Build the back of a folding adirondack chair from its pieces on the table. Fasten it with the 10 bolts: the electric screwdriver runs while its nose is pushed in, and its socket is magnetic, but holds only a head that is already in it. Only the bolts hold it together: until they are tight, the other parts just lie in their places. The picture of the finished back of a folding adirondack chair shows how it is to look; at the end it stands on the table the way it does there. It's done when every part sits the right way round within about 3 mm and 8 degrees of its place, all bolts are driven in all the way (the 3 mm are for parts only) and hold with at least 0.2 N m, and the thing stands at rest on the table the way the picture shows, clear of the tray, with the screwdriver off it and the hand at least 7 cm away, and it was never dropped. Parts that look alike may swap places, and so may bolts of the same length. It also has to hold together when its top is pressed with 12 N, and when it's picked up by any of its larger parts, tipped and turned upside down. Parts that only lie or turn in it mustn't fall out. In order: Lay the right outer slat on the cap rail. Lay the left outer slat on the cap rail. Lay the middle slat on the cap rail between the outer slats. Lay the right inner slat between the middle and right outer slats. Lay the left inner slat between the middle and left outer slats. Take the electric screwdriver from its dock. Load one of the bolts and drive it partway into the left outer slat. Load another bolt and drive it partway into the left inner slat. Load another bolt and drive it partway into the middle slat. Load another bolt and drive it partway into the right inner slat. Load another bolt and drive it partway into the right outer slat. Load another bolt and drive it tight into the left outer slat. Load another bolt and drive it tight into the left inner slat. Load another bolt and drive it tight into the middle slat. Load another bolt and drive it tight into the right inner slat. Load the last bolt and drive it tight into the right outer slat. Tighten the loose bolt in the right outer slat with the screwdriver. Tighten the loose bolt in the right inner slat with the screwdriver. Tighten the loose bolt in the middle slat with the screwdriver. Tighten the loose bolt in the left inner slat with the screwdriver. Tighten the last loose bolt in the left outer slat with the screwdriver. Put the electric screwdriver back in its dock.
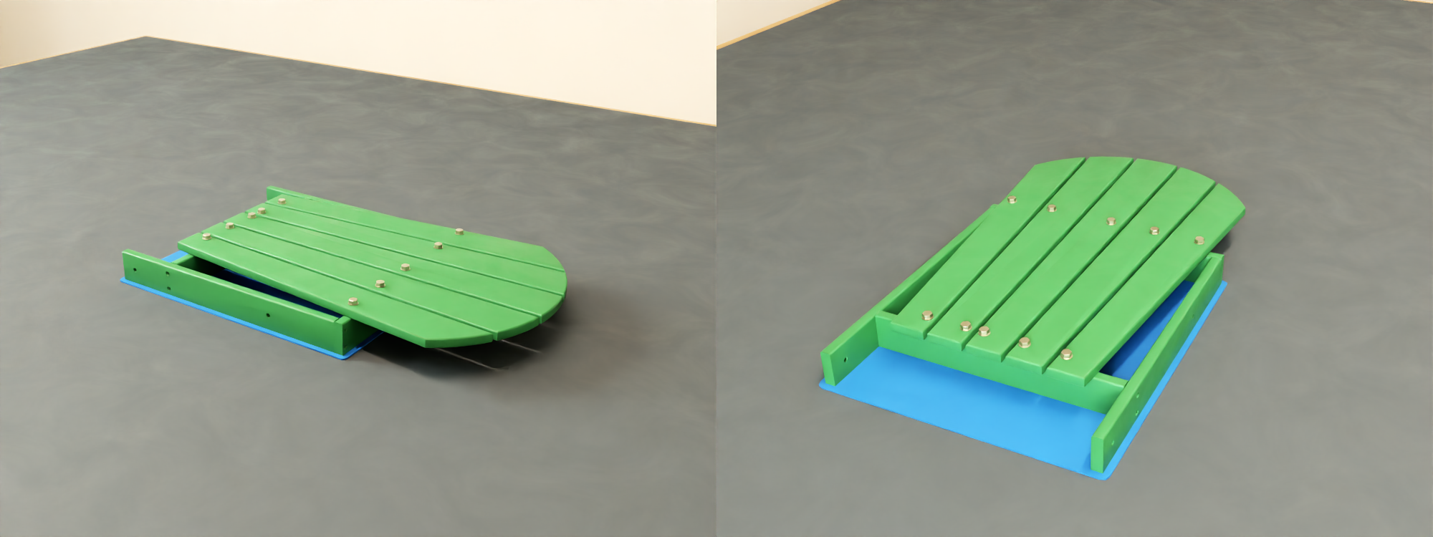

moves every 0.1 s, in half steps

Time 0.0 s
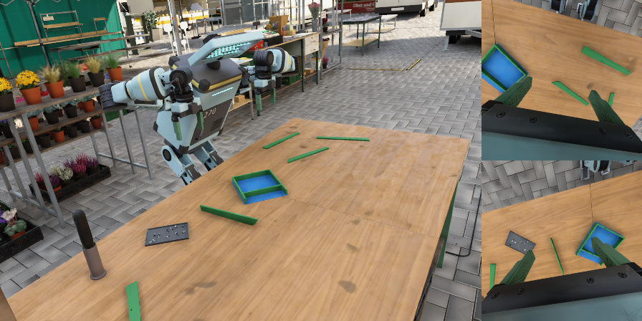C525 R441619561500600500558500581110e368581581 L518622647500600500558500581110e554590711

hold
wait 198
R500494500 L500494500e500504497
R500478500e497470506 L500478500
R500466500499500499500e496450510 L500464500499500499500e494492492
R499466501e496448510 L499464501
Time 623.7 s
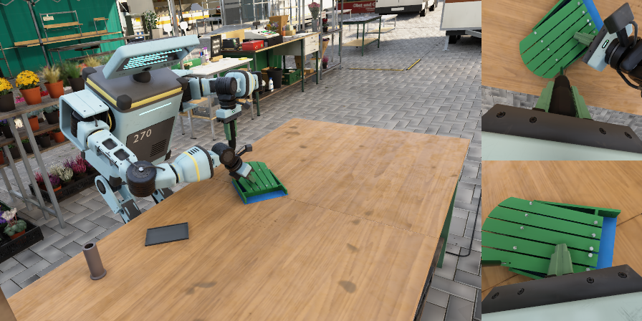C525 R497678569547579539564500423000e404636509 L477637590500600500442500418031e504595661

L501508499
L501506499
L500502500
L500502500
hold
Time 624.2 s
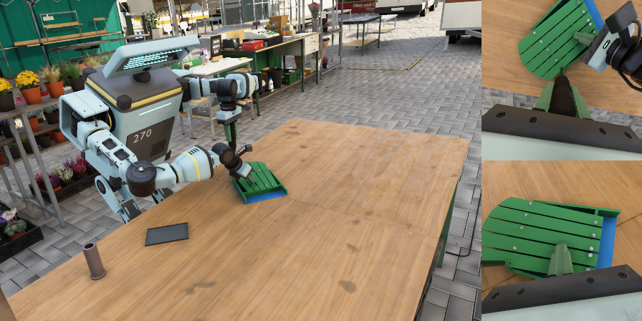C525 R497678569547579539564500423000e404636509 L477638589500600500442500418031e504596661

L500502500
hold
L500502500
hold
L501502501
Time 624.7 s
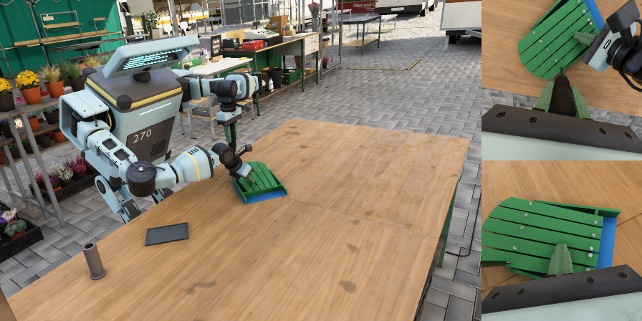C525 R497678569547579539564500423000e404636509 L477639589500600500442500418031e504597661

hold
L500500500
L500500500
L500502500
L500502500
L500502500
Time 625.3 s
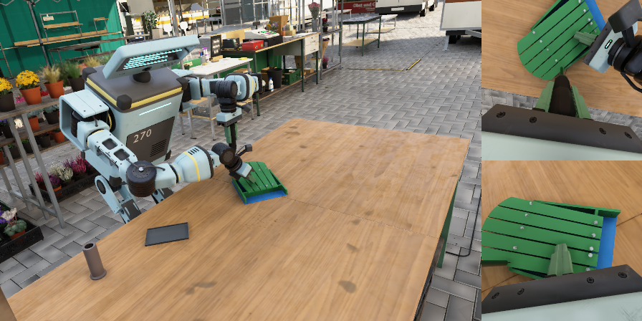C525 R497678569547579539564500423000e404636509 L477640590500600500442500418031e504597661

L500502500
hold
L500502500
hold
L500502500
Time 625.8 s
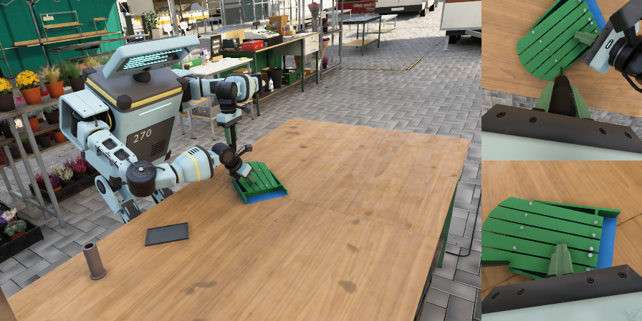C525 R497678569547579539564500423000e404636509 L477641590501600500442500418031e504598661

hold
hold
hold
hold
L500502500
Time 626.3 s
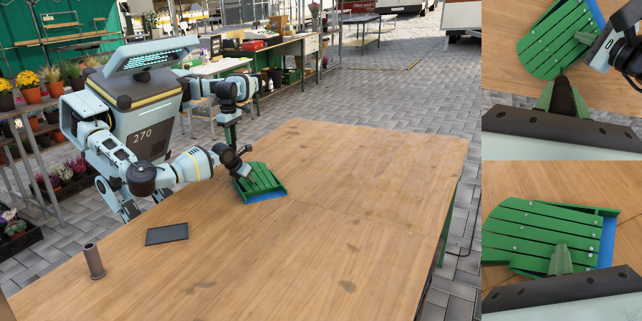C525 R497678569547579539564500423000e404636509 L477641590501600499442500418031e504598661

hold
hold
hold
Le495592479
hold
hold
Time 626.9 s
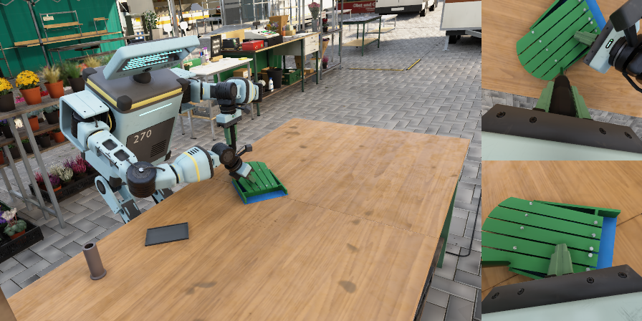C525 R497678569547579540564500423000e404636508 L477641589501600500442500419031e503609659

L503500500
L504500498
hold
L504500501
L503500503
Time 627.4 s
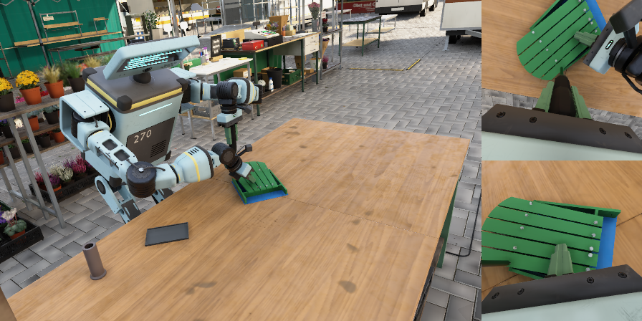C525 R497678569547579539564500423000e404636508 L478641589500600500442500419031e503609659

L502500504
L500500503
L499500501
L497500500
L497500497
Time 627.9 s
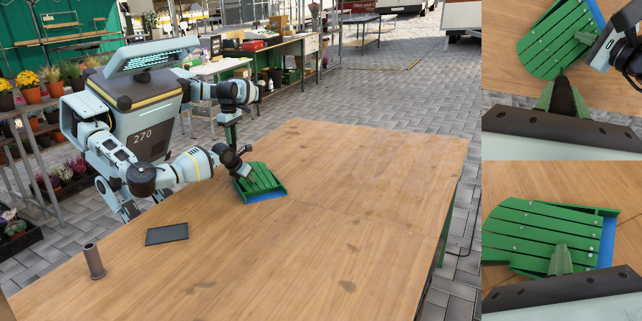C525 R497678569547579539564500423000e404636508 L477641590500600499442499418031e503609659

hold
L501500496
L503502497
L504500498
L504500501
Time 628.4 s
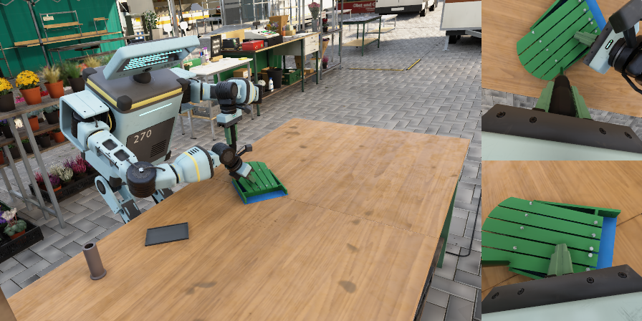C525 R497678569547579539564500423000e404636508 L478641589500600500442500419031e503609658

L506500503
L504500504
hold
hold
hold
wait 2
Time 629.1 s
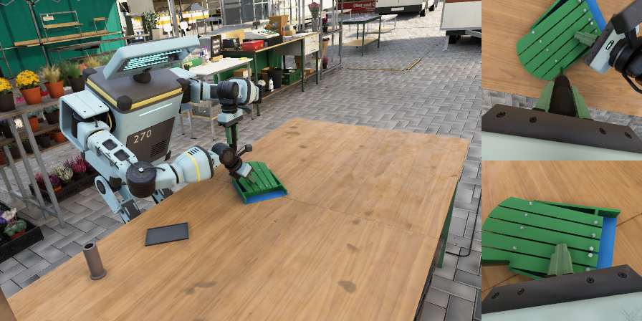C525 R497678569547579539564500423000e404636508 L478641590499600499442499418031e503609660

Le494536486
hold
hold
hold
hold
L500502500
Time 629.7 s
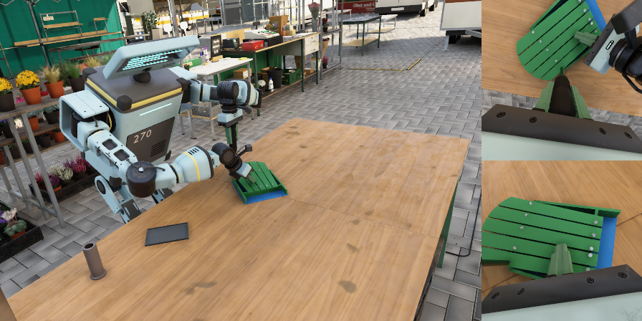C525 R497678569547579539564500423000e404636508 L478641590499600499442499418031e502614658

L499504499
L496506499
hold
L499506499
hold
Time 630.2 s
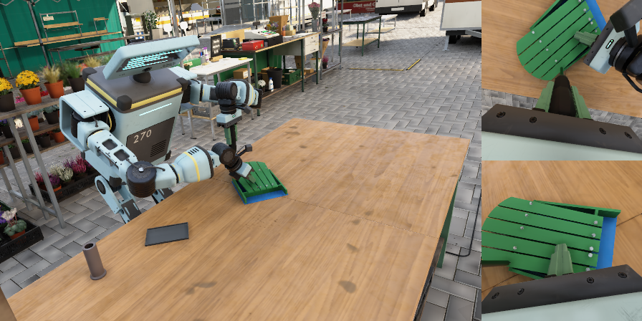C525 R497678569547579539564500423000e404636508 L477641589501600500442500419031e502614657

L500506500
hold
L500506500
L500508500
hold
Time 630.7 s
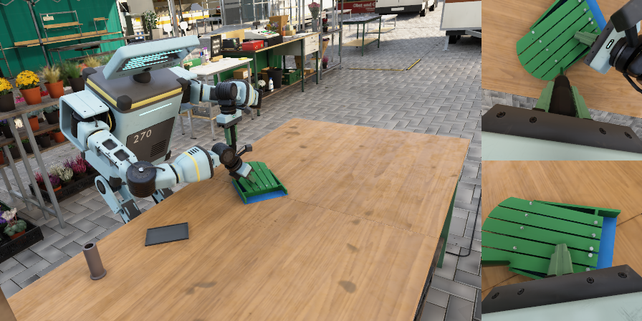C525 R497678569547579539564500423000e404636508 L477642589501600500442500419031e502614657

hold
hold
hold
hold
L500508500
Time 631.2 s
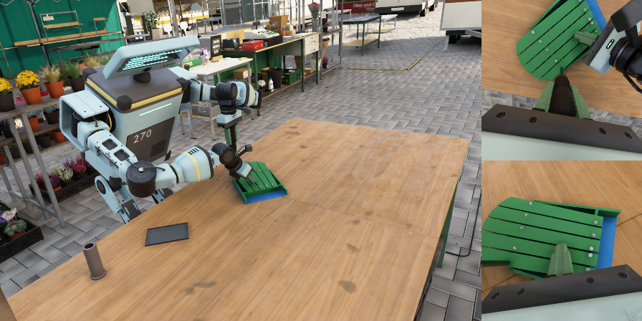C525 R497678569547579539564500423000e404636508 L477642589501600500442500419031e502614657

hold
hold
hold
hold
hold
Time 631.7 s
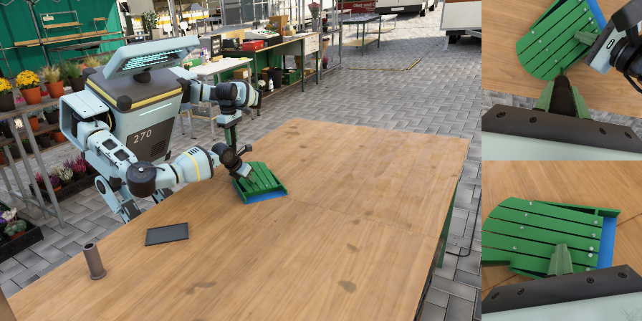C525 R497678569547579539564500423000e404636508 L477642589501600500442500419031e502614657

hold
hold
L500508500
hold
L500506500
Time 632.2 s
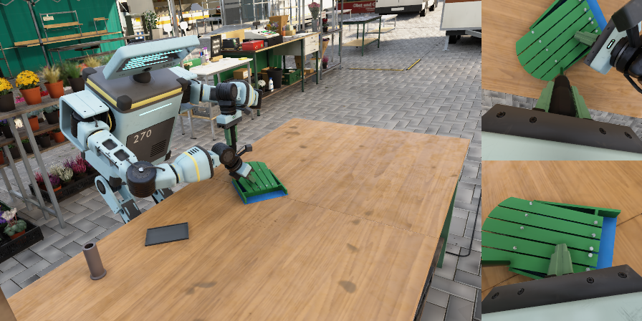C525 R497678569547579539564500423000e404636508 L477642589501600500442500419031e502615657

hold
hold
hold
L500508500
hold
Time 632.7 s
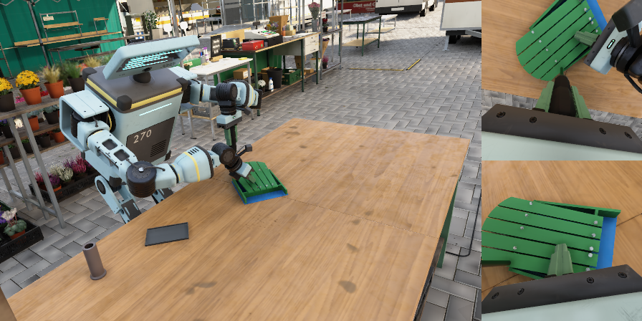C525 R497678569547579539564500423000e404636508 L477643589501600500442500419031e502615657

hold
hold
hold
hold
hold
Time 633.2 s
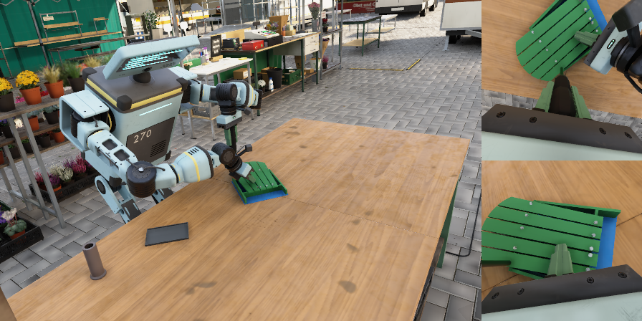C525 R497678569547579539564500423000e404636508 L477643589501600500442500419031e502615658

L500508500
hold
hold
hold
hold
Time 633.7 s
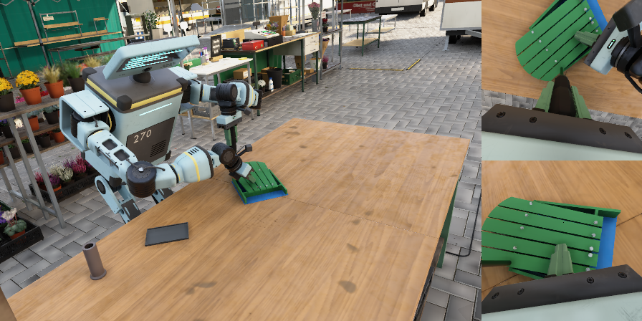C525 R497678569547579539564500423000e404636508 L477643589501600500442500419031e502615658

hold
hold
hold
L500508500
hold
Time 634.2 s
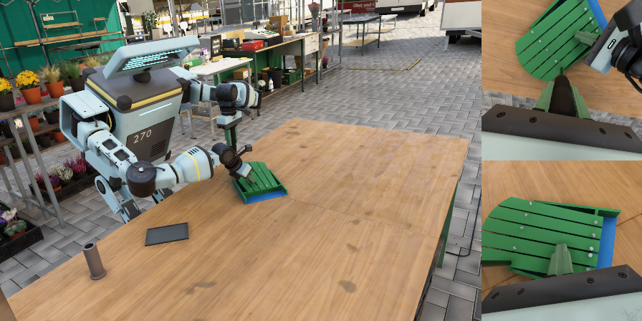C525 R497678569547579539564500423000e404636508 L477643589501600500443500418031e502615658

hold
hold
hold
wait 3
L501508499
hold
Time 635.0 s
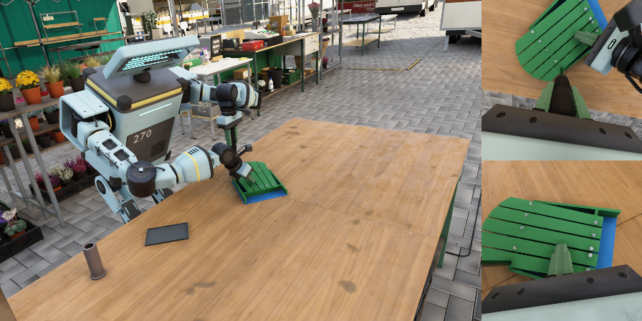C525 R497678569547579539564500423000e404636508 L477643589500600500442500418031e502615658

hold
L500506500
hold
hold
hold
Le488548486
